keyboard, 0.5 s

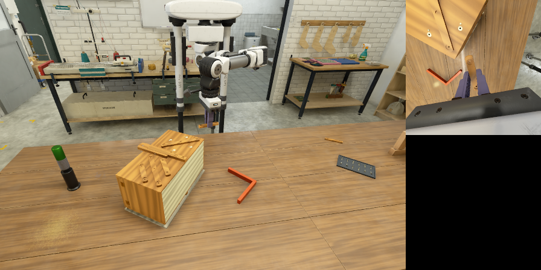R 31 406 729, 0 100 1, -35 -1 94, 15. Base. Camera 1380, 1 54 84, 100 -2 0

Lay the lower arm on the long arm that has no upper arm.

> a67 s84 e2 x6
